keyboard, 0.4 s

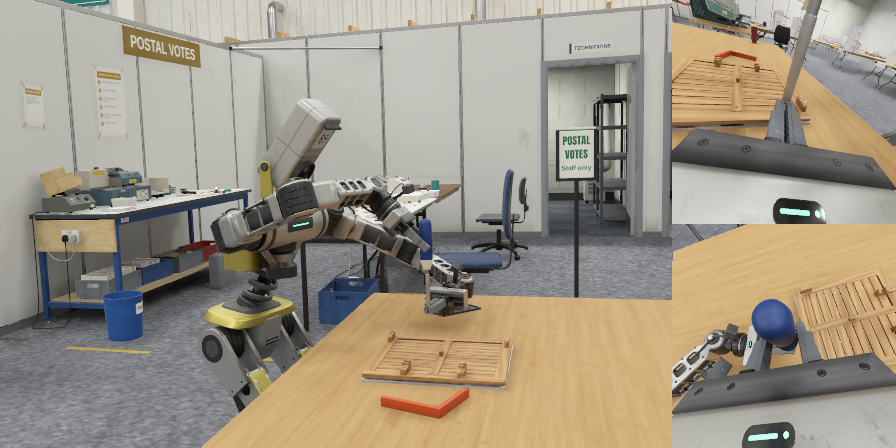R 225 278 1824, 68 69 -23, -33 0 -94, 33. L 232 450 1832, -56 10 -82, -82 0 57, 3. Base. Camera 529, 0 12 99, 100 4 0

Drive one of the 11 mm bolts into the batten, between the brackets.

R> f4 x9 L> z2
